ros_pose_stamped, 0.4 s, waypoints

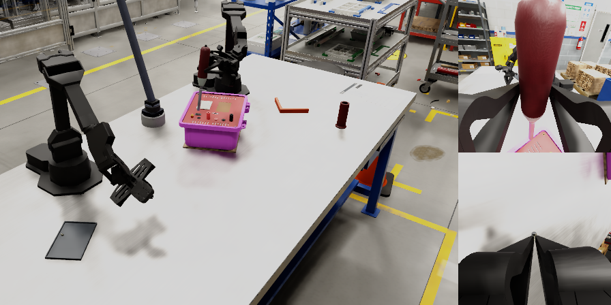R 401 -446 60, 17 56 -81, 22 78 58, 2. L 284 -29 309, -17 -98 -14, -99 17 -1, 34. Camera 1162 -1195 852, -47 72 -52, 83 56 3
right_pose: {position: {x: 0.4012, y: -0.4459, z: 0.0600}, orientation: {x: 0.132, y: 0.942, z: 0.304, w: 0.046}}
right_gripper: {position: 0.0018}
left_pose: {position: {x: 0.2843, y: -0.0289, z: 0.3087}, orientation: {x: 0.486, y: -0.578, z: 0.424, w: 0.499}}
left_gripper: {position: 0.0344}

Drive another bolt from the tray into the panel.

right_pose: {position: {x: 0.3993, y: -0.3583, z: 0.0661}, orientation: {x: 0.303, y: 0.865, z: 0.395, w: -0.061}}
right_gripper: {position: 0.0000}
left_pose: {position: {x: 0.3345, y: -0.0884, z: 0.2871}, orientation: {x: 0.492, y: -0.555, z: 0.452, w: 0.497}}
left_gripper: {position: 0.0244}
